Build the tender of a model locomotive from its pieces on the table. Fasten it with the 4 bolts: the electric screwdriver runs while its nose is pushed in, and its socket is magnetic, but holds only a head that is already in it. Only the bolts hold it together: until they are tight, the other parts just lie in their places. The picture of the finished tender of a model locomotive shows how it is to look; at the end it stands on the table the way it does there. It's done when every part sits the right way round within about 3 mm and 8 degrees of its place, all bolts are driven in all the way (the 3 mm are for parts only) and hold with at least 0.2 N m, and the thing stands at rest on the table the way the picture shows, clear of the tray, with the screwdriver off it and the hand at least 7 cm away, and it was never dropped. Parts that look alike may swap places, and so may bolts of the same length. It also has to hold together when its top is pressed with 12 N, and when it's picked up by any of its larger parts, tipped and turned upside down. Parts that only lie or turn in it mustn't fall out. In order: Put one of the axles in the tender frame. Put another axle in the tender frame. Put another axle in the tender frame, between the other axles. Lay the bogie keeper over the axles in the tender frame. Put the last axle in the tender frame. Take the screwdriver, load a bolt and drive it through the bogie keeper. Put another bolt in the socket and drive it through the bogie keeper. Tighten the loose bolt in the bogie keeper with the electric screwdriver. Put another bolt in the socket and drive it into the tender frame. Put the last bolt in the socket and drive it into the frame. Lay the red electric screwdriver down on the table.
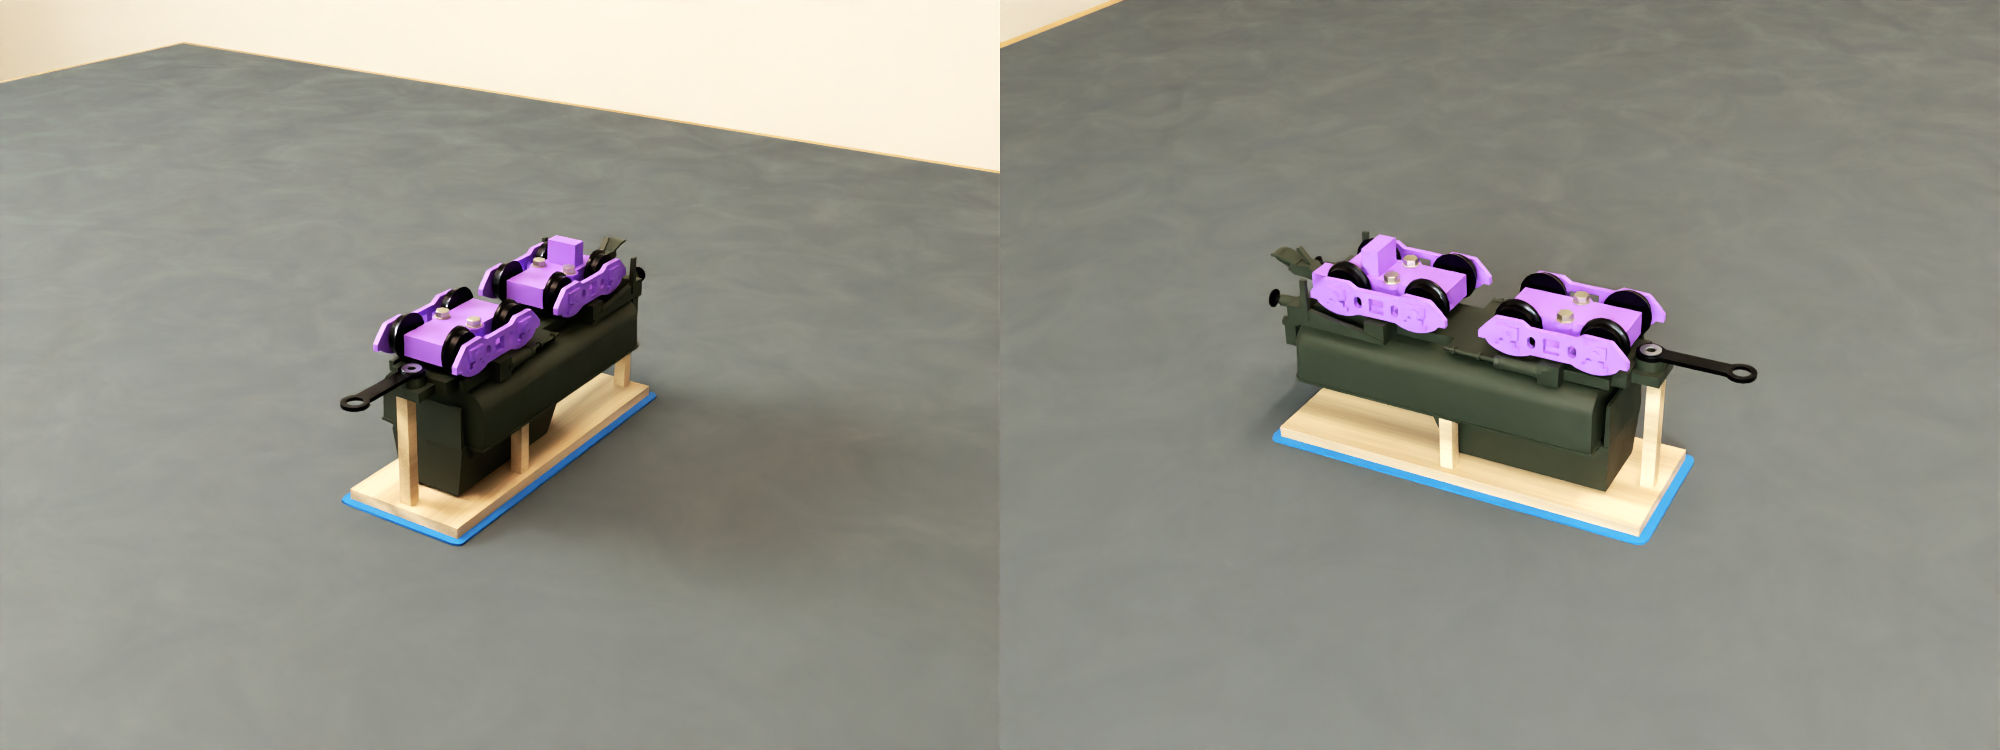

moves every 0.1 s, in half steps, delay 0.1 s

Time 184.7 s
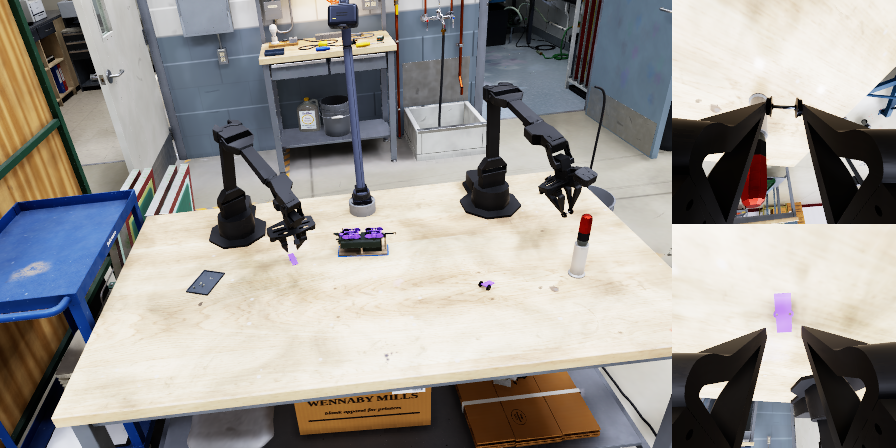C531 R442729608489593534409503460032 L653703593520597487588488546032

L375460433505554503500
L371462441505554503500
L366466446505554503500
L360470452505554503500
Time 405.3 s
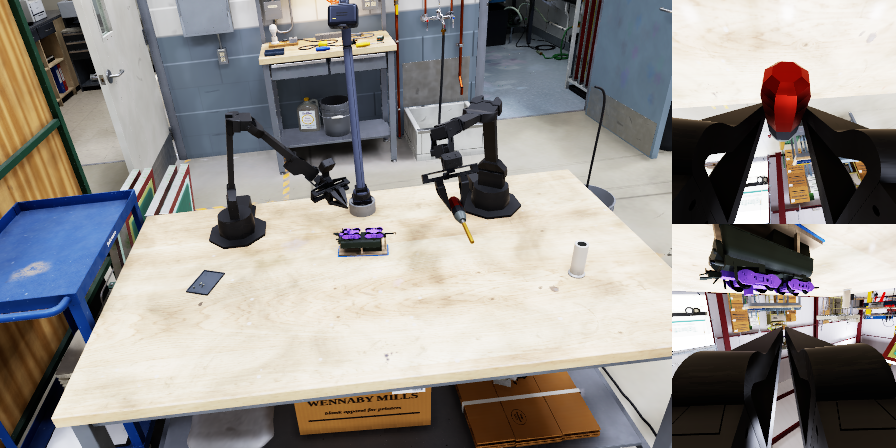C531 R489709636558524422580501560002 L561677566506587451599501513030

R550492523498482492500 L377436580491466577500
R541496499498490494500 L379434588497466578500
R532496487 L381434594504466580500
R523494485 L386432599508466579500
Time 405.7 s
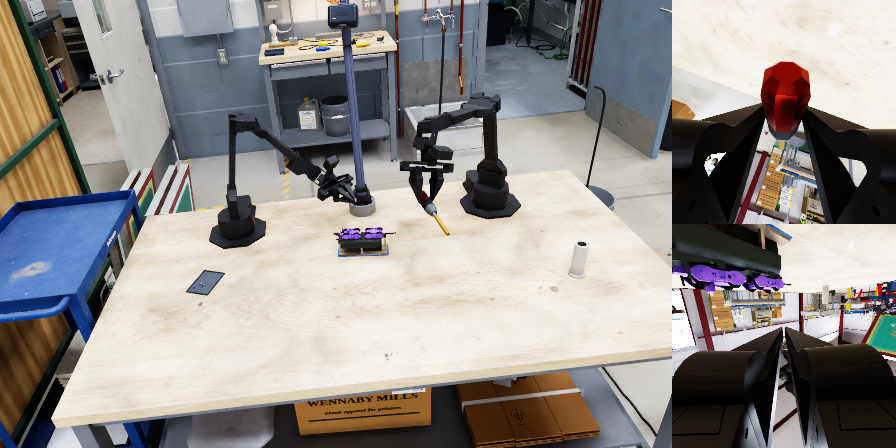C531 R495709639564522427575500566002 L544675575486586450589532531030

R514490492 L394430603514466579500
R508488498499500496500 L399428605520466578500
L402426609524466578500
L405424614530466577500
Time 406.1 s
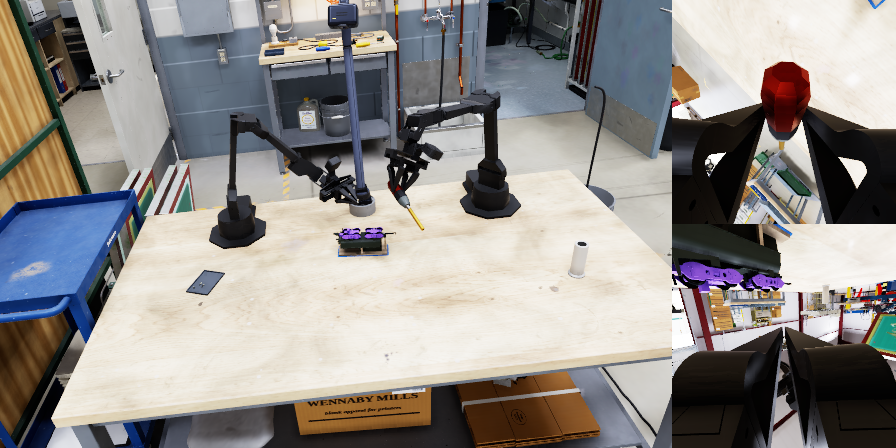C531 R496709637564522427575500566002 L526673589464582455562557554030

L411422621536466577500
L421420626542468575500
L431416630548468574500
L438412634554468572500
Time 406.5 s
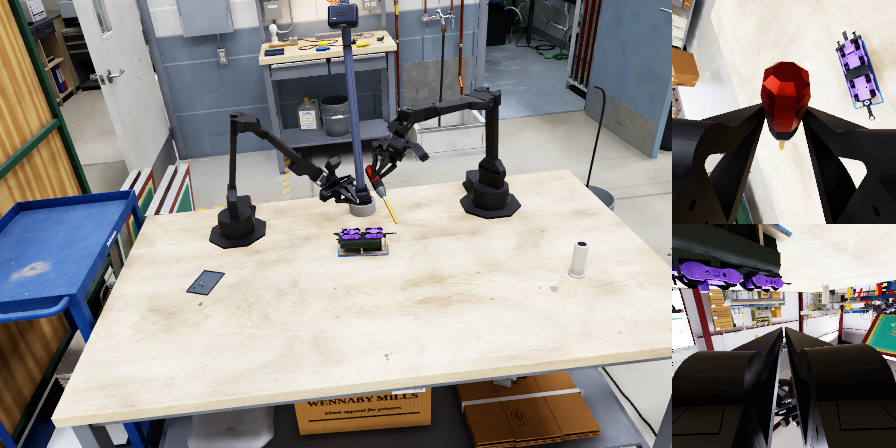C531 R496709637564522427575500566002 L510669608442573464522556580030

L445410638561468568500
L451412636564470565500
L460416630565472561500
L471424616561476553500
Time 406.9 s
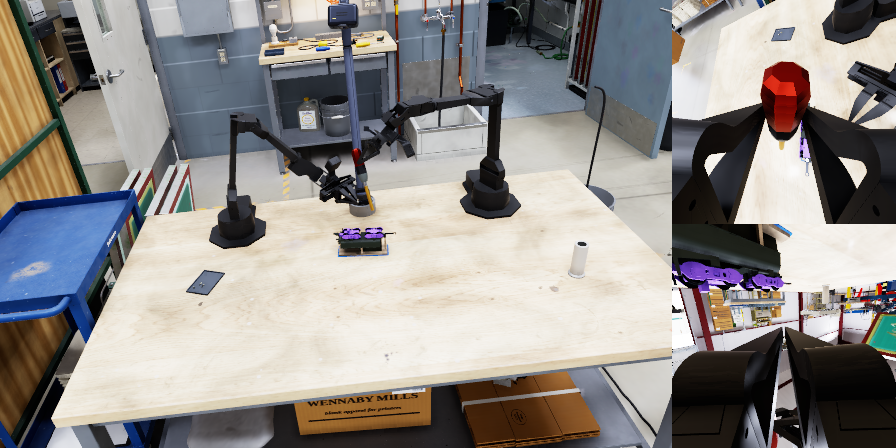C531 R496709637564522427575500566002 L500664625428565475494530595030

L482434597550482544500
L492442573537488535500
L501450548520492526500
L506458527509496518500
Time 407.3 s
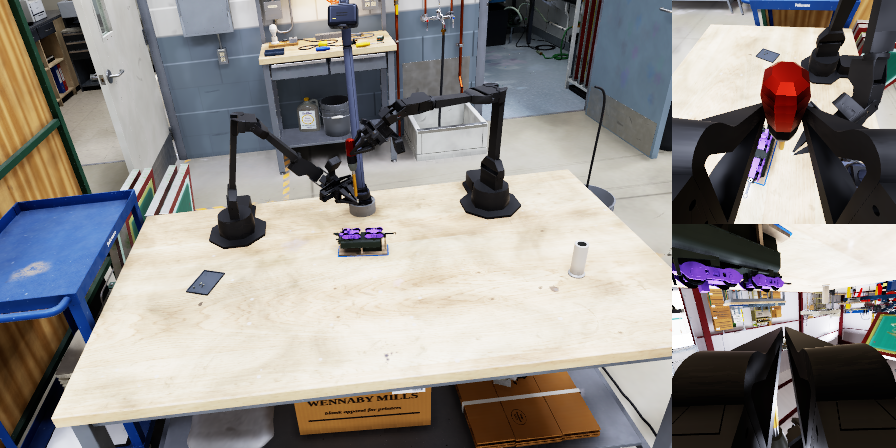C531 R496709637564522426575500566002 L495661639419557484480499598030

L506466515
L505470509501500510500
hold
L506464507498500509500
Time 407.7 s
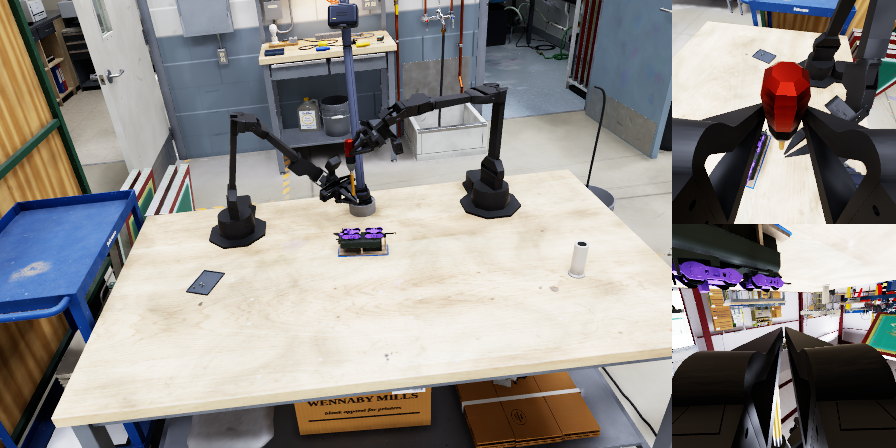C531 R496709637564522426575500566002 L495662640419556485479496598030

hold
hold
hold
hold
hold
hold
hold
hold
R502488501
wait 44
L508464506
L515460508496500509500
L524458512495500512500
L529460515
L532458516
